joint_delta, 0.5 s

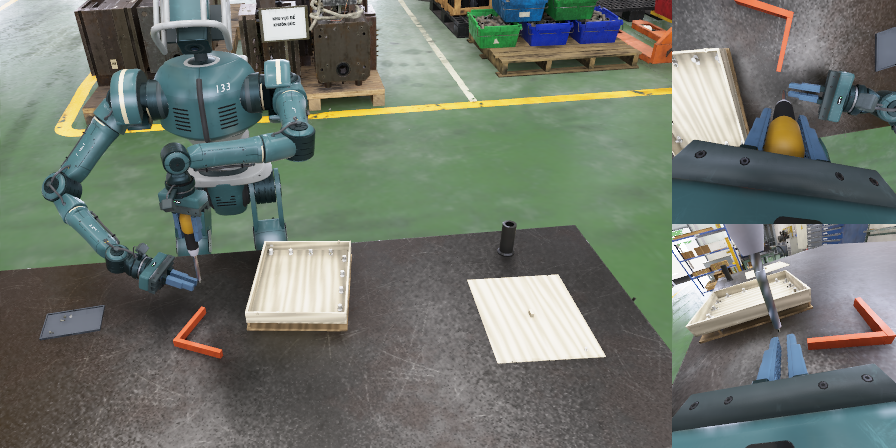R joints 33 43 -66 89 -40 28 -99, 462 -54 62, 28 92 -27, 96 -29 1, 10. L joints 86 9 -84 83 -95 94 49, 464 -28 220, 2 -1 -100, -41 -91 0, 36. Torso joints 405. Base. Camera 1708 281 1035, -84 4 -55, 7 100 -4

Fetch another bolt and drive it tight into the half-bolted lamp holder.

R664642363545326546662504 L500657520683523520526464 B500500500
